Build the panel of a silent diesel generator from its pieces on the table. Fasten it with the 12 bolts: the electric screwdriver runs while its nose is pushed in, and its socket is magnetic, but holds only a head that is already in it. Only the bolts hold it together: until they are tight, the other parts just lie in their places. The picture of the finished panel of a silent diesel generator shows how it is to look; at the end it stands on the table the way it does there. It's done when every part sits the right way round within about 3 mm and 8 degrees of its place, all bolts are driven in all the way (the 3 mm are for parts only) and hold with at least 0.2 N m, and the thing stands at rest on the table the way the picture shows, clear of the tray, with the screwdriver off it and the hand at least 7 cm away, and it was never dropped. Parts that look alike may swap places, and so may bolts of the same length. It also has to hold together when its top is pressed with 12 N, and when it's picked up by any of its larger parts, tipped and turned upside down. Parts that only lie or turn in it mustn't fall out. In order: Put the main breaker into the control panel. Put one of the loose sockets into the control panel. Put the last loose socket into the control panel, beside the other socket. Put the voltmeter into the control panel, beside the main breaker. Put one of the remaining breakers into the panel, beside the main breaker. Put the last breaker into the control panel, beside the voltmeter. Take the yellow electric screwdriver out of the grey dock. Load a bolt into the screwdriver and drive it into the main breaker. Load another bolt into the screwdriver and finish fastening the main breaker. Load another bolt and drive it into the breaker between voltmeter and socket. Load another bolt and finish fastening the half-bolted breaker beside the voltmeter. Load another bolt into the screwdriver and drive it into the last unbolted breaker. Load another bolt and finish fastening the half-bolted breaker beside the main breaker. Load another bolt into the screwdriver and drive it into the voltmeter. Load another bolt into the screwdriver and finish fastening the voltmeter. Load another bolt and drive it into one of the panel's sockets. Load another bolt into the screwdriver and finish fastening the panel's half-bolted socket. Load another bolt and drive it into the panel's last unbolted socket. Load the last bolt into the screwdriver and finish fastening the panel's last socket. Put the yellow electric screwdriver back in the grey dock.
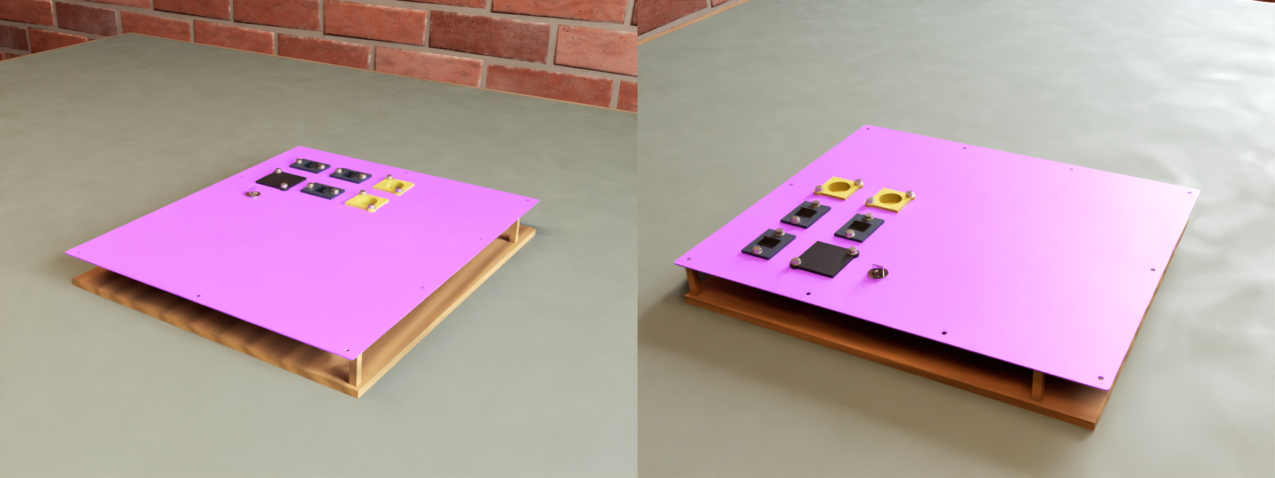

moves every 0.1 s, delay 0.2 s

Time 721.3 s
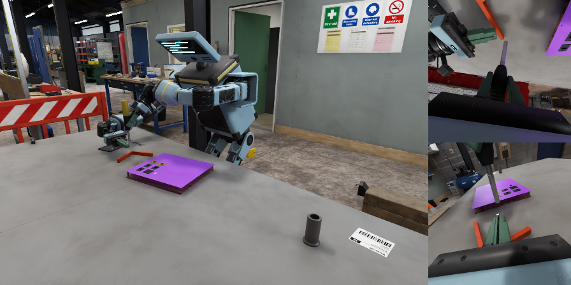C519 R389613570576524440438501421002e390591667 L392583564443572461556500417030e489547545

R509501494
hold
hold
R500500500
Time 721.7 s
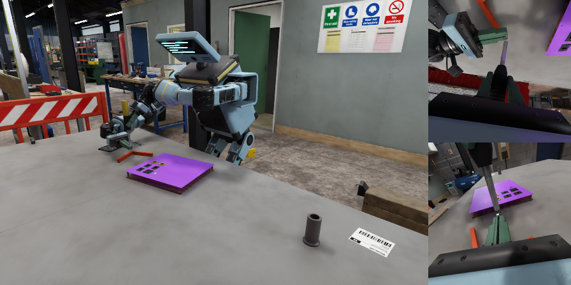C519 R394613566576524439438500422002e392593665 L392583564443572461556500417030e489547545

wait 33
L501500500
L501501500
L501503501e500498500
L501504501
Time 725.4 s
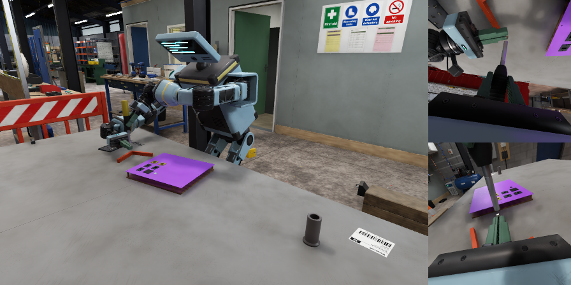C519 R394614566576524439438500422002e392593665 L392583564443572461556500417030e489547545

L501503501
L501504500
L501504500
L500504500
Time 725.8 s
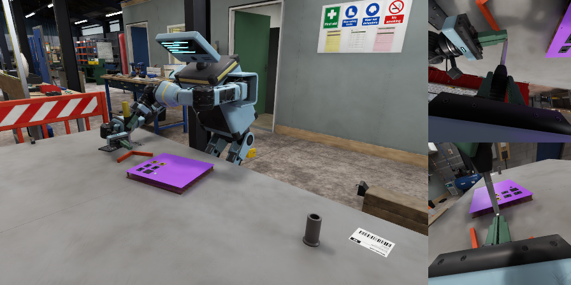C519 R394614566576524439438500422002e392593665 L392585564443572461556500417030e489547545

L500504500
L500499500
hold
hold
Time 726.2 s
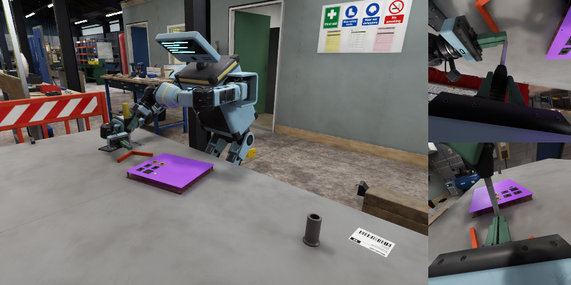C519 R394614566576524440438500422002e392593665 L392586564443572461556500417030e489548545

hold
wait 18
L501500500500501500500
L501500500500504500500
L500500501500508500500
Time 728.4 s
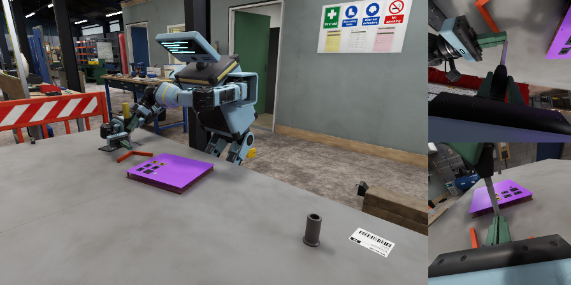C519 R394614566576524439438500422002e392593665 L392586564443572461556500417030e489548545

L500500501500511500500
L499499501500514500500
L499500501500517500500
L500500501500518500500
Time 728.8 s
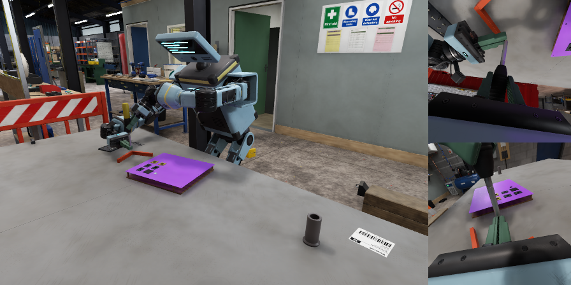C519 R394614566576524440438500422002e392593665 L392586564438572469544500410030e492548542

L500500501500518501500
L500499501500518500500
L500499502500518500500
L500500502500518500500
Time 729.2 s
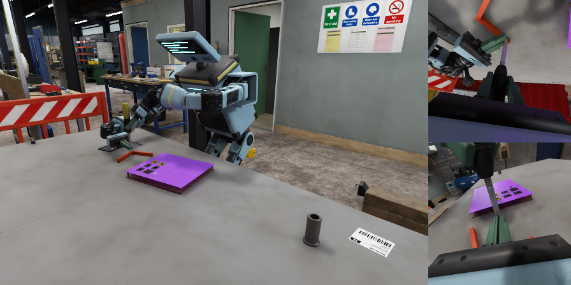C519 R394614566576524439438500422002e392593665 L392586565432572488518500402030e498549539

L500500502500518500500
L500499501500518501500
L501499502500518501500
L501499502500518500500
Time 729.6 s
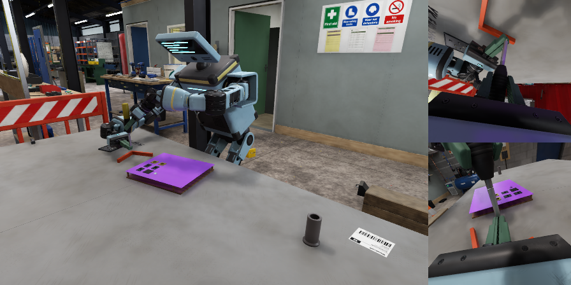C519 R394613566576524439438500422001e392593665 L392587565431572504494500400030e502550537

L500500501500518500500
L500500501500518500500
L501500502500518500500
L501500502499518500500
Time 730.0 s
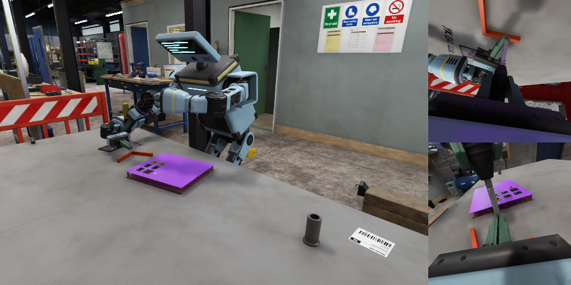C519 R394613566576524439438500422001e392593665 L392587566435572523467500406030e503552536

L501500502500518500500
hold
L500500500500495500500
L500500499500487500500
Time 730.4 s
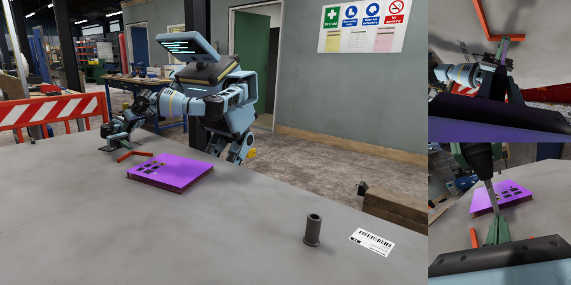C519 R394614566576524439438500422001e392593665 L392587567444572542441501420030e500556538

L501500499500488501500
L500500499500492500500
hold
L500500500
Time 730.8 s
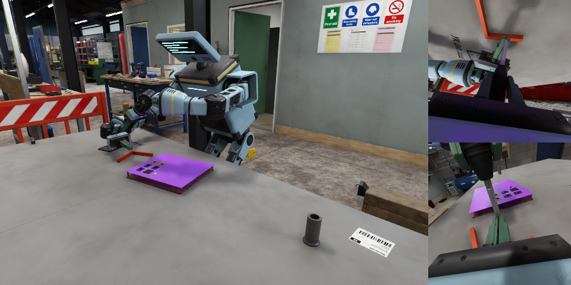C519 R394614566576524440438500422001e392593665 L392587567438572532454500411030e502555537

hold
hold
hold
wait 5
R500500500500500500514
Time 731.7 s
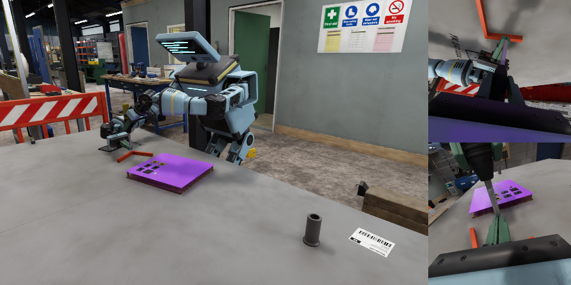C519 R394614566576524440438500422001e392593665 L392587566438572531455500411030e502554537

R500500500500500500509
hold
hold
hold
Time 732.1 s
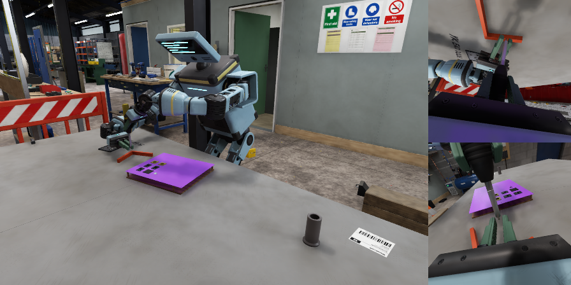C519 R394614566576524440438500422010e392593664 L392587566438572531455500411030e502554537

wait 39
R498499502 L500498500
R494498505 L501496500
R489496509 L502495497500499501500
R485495513500500501500 L504495493500497501500
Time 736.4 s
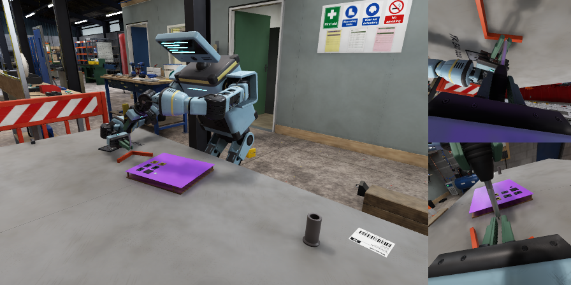C519 R394614566576524440438500422010e392593665 L392587566438572531455500411030e502554537

R480496519501497505500 L509497484500494500500
R477497524502494509500 L513498475500492500500
R476500527504491515500 L517501467500490500500
R476503529505488520503 L520504462500488500500
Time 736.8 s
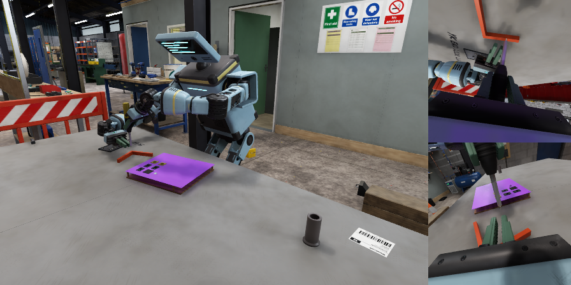C519 R387612572576527441439498421010e389591668 L394585563437572528459500409030e505554536

R474505531505486525500 L522506459500487500500e529499491
R473506533506484528495 L522507459501487501500
R472506534507484529500 L522506460500487501500
R471507534507484528500 L522506461500487500500
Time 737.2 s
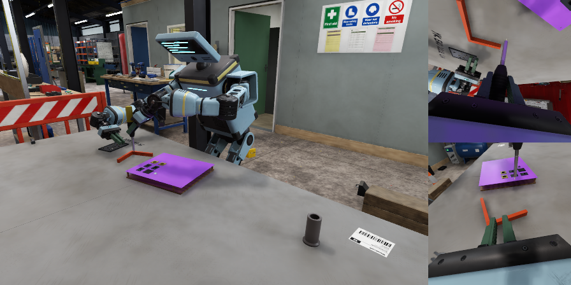C519 R377612583575548454452490413013e382582671 L401587549433572518473500404030e516554532

R469506535507483529500 L520505465500488500500e521498496
R469504533507484529500 L516506472500491500500
R469505533507484529500 L512506480500493500500
R469505531507484528500 L507506488500496500500
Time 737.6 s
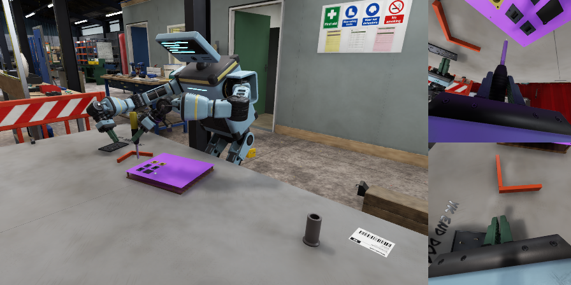C519 R363616599551584479485484402006e376574677 L412590530430572504495500400030e527554530

R473506527506486524500 L503505495500498500500
R478508522505489519500 L502504499
R485510515503492514500 L501502500
R491511509502495509500
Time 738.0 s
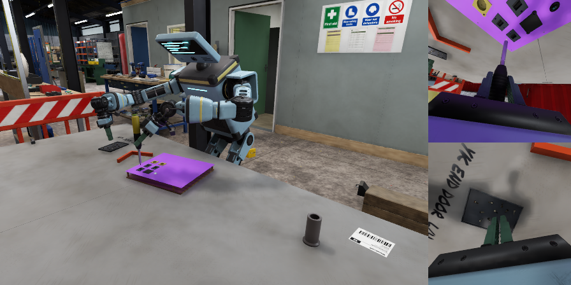C519 R350618613515599496514494401006e372570686 L415593523430572499502501400030e531555529

R496510505
R498507502
R500503501500500500500
R501501500
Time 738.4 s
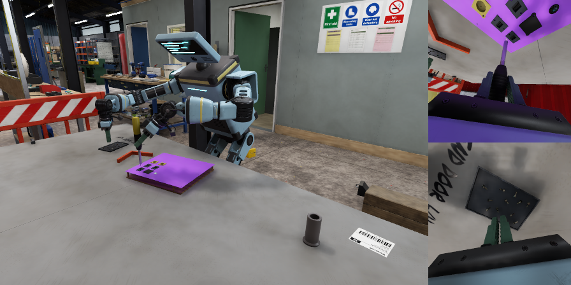C519 R345622617500600500522500403006e371570690 L416594523430572499503500400030e531556529

hold
hold
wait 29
L502501500
L503502499
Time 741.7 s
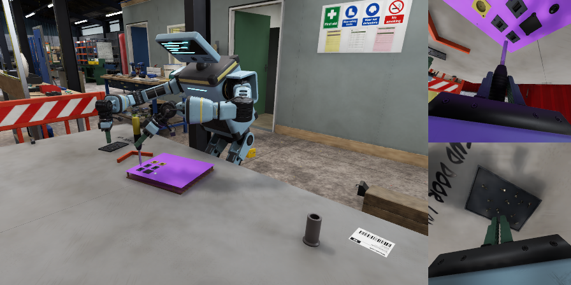C519 R345623618500600500522500403006e371570690 L416594523430572499502500400030e531556529

L503502498
L503501498
L503501498
L503502499
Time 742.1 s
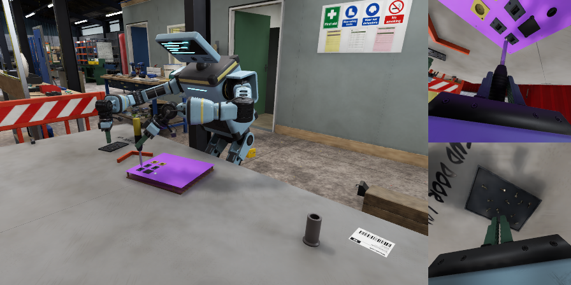C519 R345623618500600500522500403006e371570690 L417595523430572499502501400030e532556529

L501502500
L500503500
L500503500
L500499500
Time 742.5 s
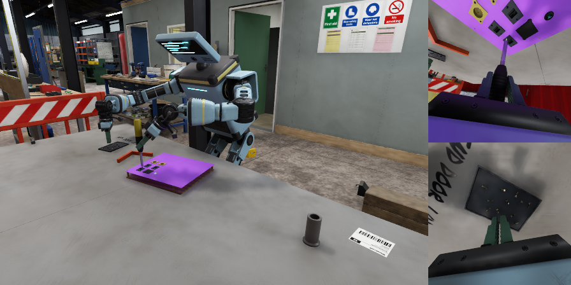C519 R345623618500600500522500403006e371570690 L417596522430572499502500400030e533557529

hold
L500499500
hold
hold
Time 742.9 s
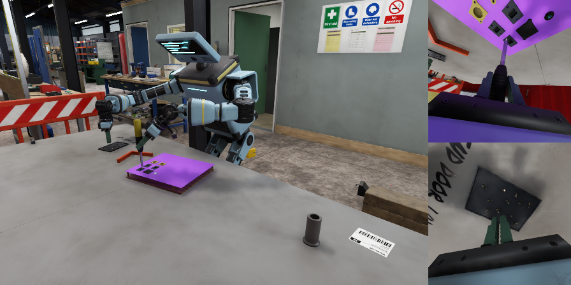C519 R345623618500600500522500403006e371570690 L417596522430572499502501400030e533557529

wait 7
L500500500
hold
L500501500
hold
L500501499
L501501499
hold
L501500500499500500500
L501500501
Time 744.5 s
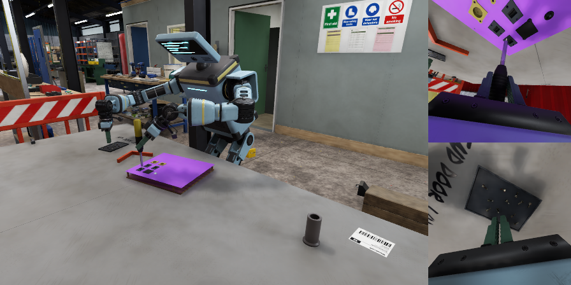C519 R345623618500600500522500403006e371570690 L417596522430572499502501400030e533557529

hold
L500500501
L498498500
L498498499
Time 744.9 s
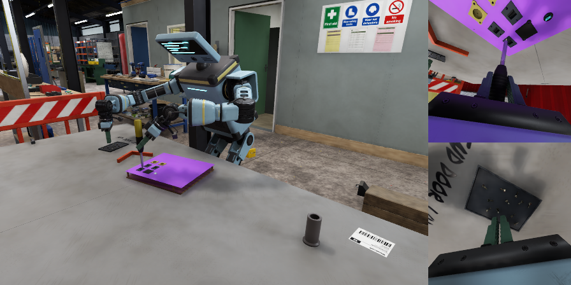C519 R345623618500600500522500403006e371571690 L418596522430571498502500400030e533557529

L499499499
L500500500
L501500500
hold
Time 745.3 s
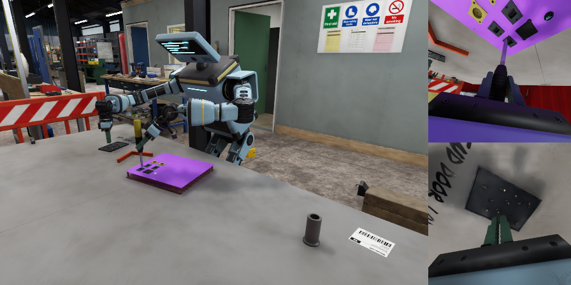C519 R345623618500600500522500403006e371570690 L417596522430572499502500400030e532557529

hold
hold
hold
hold
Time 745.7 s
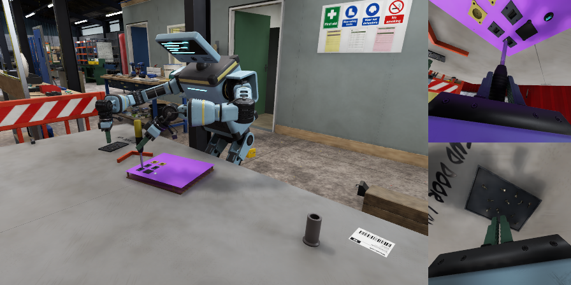C519 R345623618500600500522500403006e371570690 L417597522430572499502500400030e533557529

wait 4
L500500500
L500501500
hold
hold
L500500500
L500501500
hold
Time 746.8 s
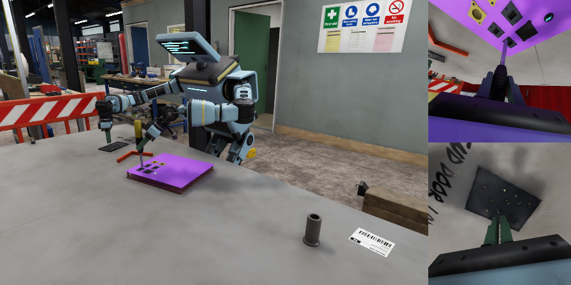C519 R345623618500600500522500403006e371570690 L417597522430572498502500400030e533557529

L500501499
hold
hold
hold
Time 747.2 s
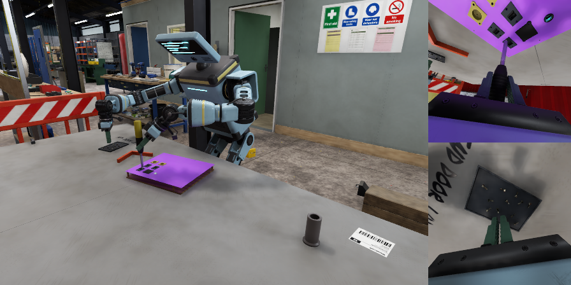C519 R345623618500600500522500403006e371570690 L417597522430572499502500400030e533557529

Le499524504
hold
hold
hold
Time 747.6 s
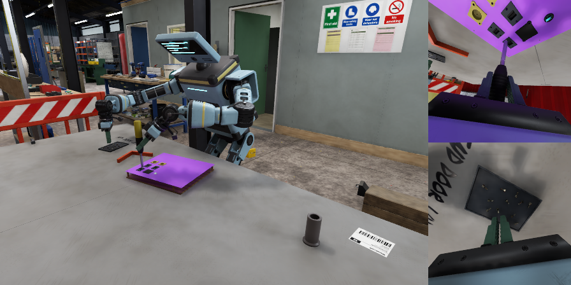C519 R345623618500600500522500403006e371571690 L417597522430572499502500400030e533562530

hold
R500502500 L500502500
R501504500500501500500 L499503500
R501506500500502500500 L500505499
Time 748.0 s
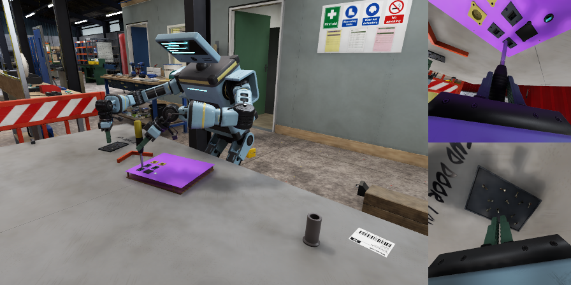C519 R345623618500600500522500403006e371571690 L418597522430572499502500400030e533563530

R501507500500502500500 L500505499
R502508500500502500500 L500505499
R502508500
R501507500500501500500 L499505500
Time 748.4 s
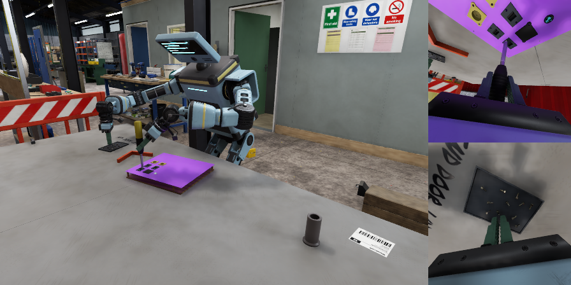C519 R346626618500600500520500402006e371572691 L418598522430571499502500400030e533564531

R500505500
R499504500
R499503500
R500502500
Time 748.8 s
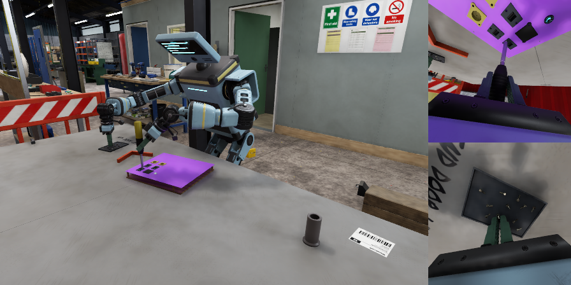C519 R346628618500600500519500402006e372573691 L418598522430571498502500400030e533564531

L499505499
hold
R499501499500500500494
hold
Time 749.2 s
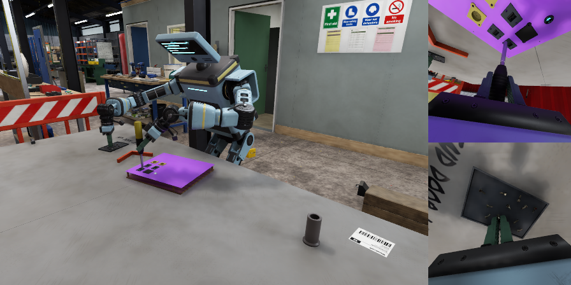C519 R346629618500600500519500402006e372573691 L418598522430571499502500400030e533564531

hold
hold
L500505499
hold
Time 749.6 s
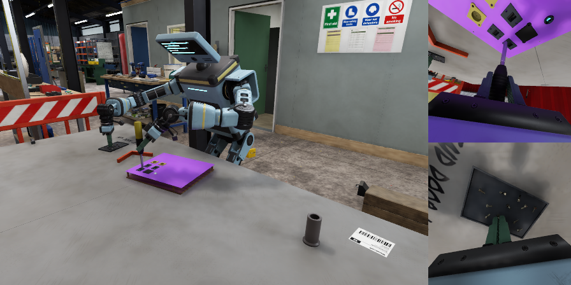C519 R346629618500600500519500402002e372573691 L418598522430571499502500400030e533564531

hold
L499505499
L499505500
hold
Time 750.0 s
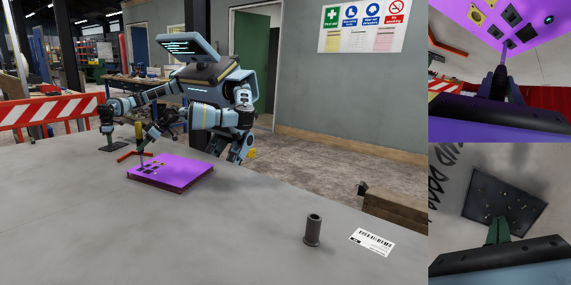C519 R346629618500600500519500402002e372573691 L418598522430571499502500400030e533564531

hold
R500500500 L499505499
hold
hold
